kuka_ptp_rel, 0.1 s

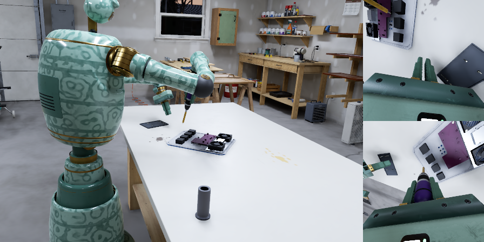R joints 69 55 -54 109 126 -114 -90, 471 -241 218, 2 28 -96, -7 -96 -28, 32. L joints 70 13 -72 70 105 -81 84, 536 -33 94, -4 -50 -86, -23 85 -48, 8. Torso joints 307. Base. Camera -716 -1223 557, 72 63 -28, 66 -75 4

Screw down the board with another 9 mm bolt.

R: PTP_REL {A1 0.65, A2 1.26, A3 -1.30, A4 1.21, A5 0.53, A6 -1.71, A7 1.50}
R: GRIP(0.1)
L: PTP_REL {A1 0.25, A2 -0.27, A3 -0.28, A4 -0.45, A5 -1.24, A6 -1.47, A7 -7.50}
L: GRIP(8.7)
